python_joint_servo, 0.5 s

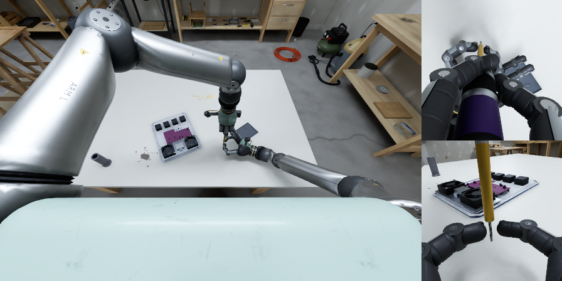R joints 24 43 -71 77 2 44 127, 500 -74 70, 35 94 -3, 94 -35 0, 10, tips 0 -14 128, 23 100 131, 0 13 131, -23 101 131. L joints 101 -3 -115 86 -62 9 -5, 511 -76 191, 7 -4 -100, 99 -8 7, 24, tips 0 9 144, 23 -1 147, 0 -33 146, -23 10 140. Torso joints 802. Base. Head 0 60. Camera 122 -2 752, 50 0 -87, 0 -100 0
right.servo_j([0.411, 0.748, -1.235, 1.339, 0.038, 0.768, 2.214])
right.gripper.move(0.010)
right.move_thumb(0.000, -0.014, 0.128)
right.move_index(0.023, 0.100, 0.131)
right.move_middle(0.000, 0.013, 0.131)
right.move_ring(-0.023, 0.101, 0.131)
left.servo_j([1.764, -0.047, -2.015, 1.500, -1.084, 0.154, -0.090])
left.gripper.move(0.024)
left.move_thumb(0.000, 0.009, 0.144)
left.move_index(0.023, -0.001, 0.147)
left.move_middle(0.000, -0.033, 0.146)
left.move_ring(-0.023, 0.010, 0.140)
torso.move(0.802)
base.move(0.000, 0.000, 0.000)
head.move(-0.002, 1.049)

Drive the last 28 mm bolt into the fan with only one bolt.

right.servo_j([0.415, 0.763, -1.236, 1.357, 0.029, 0.751, 2.218])
right.move_thumb(0.000, -0.015, 0.129)
right.move_index(0.023, 0.102, 0.130)
right.move_ring(-0.023, 0.104, 0.129)
left.servo_j([1.782, -0.005, -2.010, 1.534, -1.090, 0.159, -0.102])
left.gripper.move(0.009)
left.move_thumb(0.000, -0.009, 0.135)
left.move_middle(0.000, -0.006, 0.138)
left.move_ring(-0.023, 0.011, 0.139)
